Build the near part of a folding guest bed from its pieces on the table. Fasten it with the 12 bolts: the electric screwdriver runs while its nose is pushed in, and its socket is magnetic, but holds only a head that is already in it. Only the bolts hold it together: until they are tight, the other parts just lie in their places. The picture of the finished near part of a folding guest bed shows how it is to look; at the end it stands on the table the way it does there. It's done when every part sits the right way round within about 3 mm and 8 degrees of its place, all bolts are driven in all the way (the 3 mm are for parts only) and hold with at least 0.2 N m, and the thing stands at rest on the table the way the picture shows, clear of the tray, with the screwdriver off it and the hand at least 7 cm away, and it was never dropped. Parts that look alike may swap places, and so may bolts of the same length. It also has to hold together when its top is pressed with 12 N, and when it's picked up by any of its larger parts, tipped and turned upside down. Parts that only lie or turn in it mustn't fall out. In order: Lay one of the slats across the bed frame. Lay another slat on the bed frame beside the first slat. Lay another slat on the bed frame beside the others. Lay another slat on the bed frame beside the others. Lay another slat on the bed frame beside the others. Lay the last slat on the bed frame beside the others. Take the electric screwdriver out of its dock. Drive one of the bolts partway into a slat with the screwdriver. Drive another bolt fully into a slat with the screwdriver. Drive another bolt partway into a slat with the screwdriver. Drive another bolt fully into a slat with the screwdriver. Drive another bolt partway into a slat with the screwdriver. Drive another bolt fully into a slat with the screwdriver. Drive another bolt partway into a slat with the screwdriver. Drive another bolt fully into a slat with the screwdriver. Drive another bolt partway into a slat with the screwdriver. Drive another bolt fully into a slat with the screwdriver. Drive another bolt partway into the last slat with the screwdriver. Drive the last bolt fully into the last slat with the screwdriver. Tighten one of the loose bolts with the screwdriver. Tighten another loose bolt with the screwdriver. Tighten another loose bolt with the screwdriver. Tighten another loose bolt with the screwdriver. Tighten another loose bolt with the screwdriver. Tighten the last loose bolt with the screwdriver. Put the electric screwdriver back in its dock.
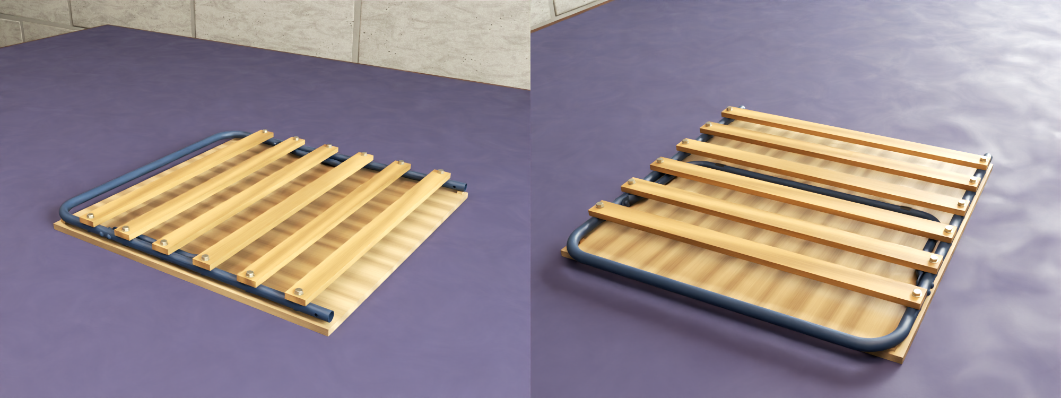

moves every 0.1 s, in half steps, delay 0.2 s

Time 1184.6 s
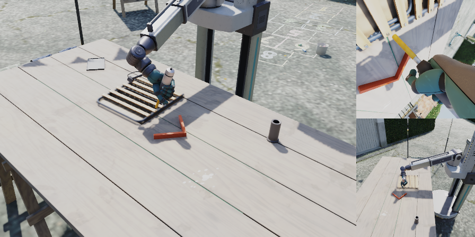C534 R492685554529540413575548547000t536565602i519531574m506529574r492526569l479527569e471642606

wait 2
R497498501
hold
Rm500501496
Rt498504499
R499498502
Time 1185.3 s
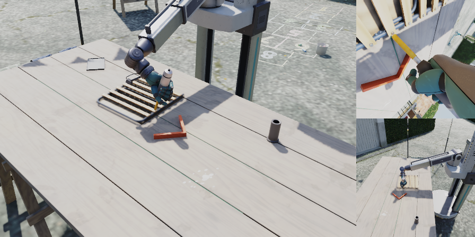C534 R491685554530538412575547546000t536565601i519531574m506529574r492526569l479527569e469644606

R499500502
hold
R497500501m499500497
R497502501
Rt498505497
R497500501
R499500502
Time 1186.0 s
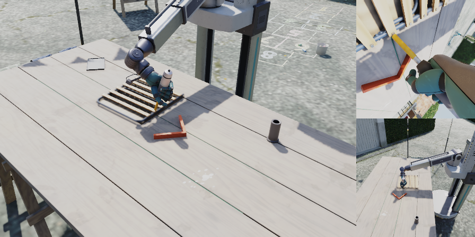C534 R491686554530538412575547546000t536565603i519531574m505529574r492526569l479527569e469645606

R497498501
Rm500500496
R497496501
Rt498505497m501500496
hold
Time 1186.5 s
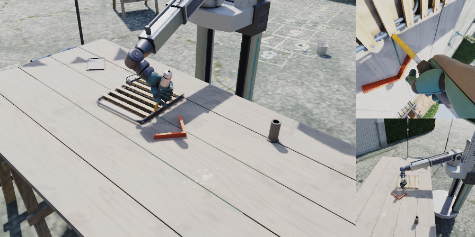C534 R491687554530538413575547546000t536565602i519531574m505529574r492526569l479527569e469645605

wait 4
R497498503502502501500
R496500505t498505496
R496500505
R494500504
Rl502501484
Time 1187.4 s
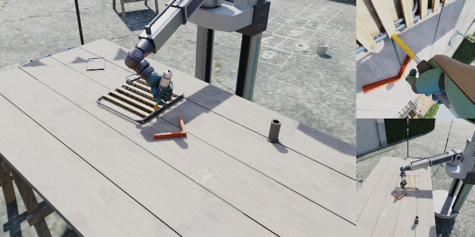C534 R491687554529539412576547545000t536566601i519531574m506529574r492526569l479527569e469645606

Rt498504498
R495500502m499499496
R492496504499500497500
R489494507496500492500
R484492509490498486500
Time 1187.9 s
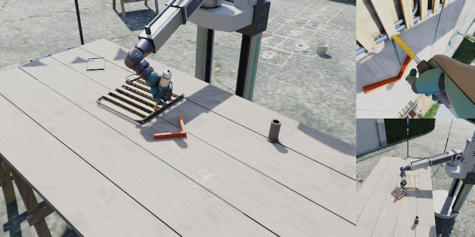C534 R490687554529538412576547545000t536566601i519531574m505529574r492526569l479527569e469645606

R478490514486498478500t498503499l503501483
R476492515486500474500
R476496515484500473500
R478496514484498478500m501500497
R481498512489498483500
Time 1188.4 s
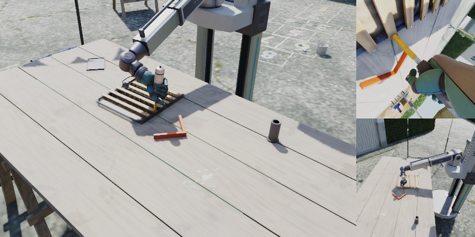C534 R487684557534524409583537541000t536565602i519531574m505528574r492526569l479527569e462650610

R487502508492500487500
hold
Rl504501483
hold
hold
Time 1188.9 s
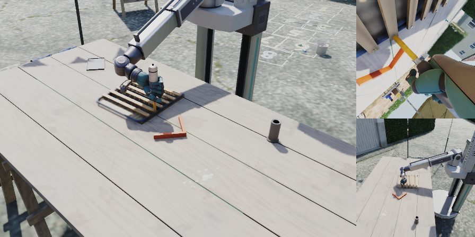C534 R484682558536513408587530538000t536565602i519531574m506529574r492526569l479527569e456656614

R495502502
hold
R497504501
R497506501m500501496
Rt497504498
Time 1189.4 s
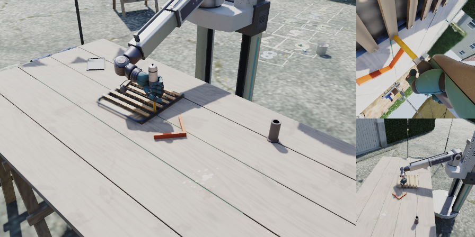C534 R484682558536512408587530538000t536565602i519531574m506529574r492526569l479527569e456656614

R497504501
Ri500499490l503500482
R498504499
hold
Rm500500496
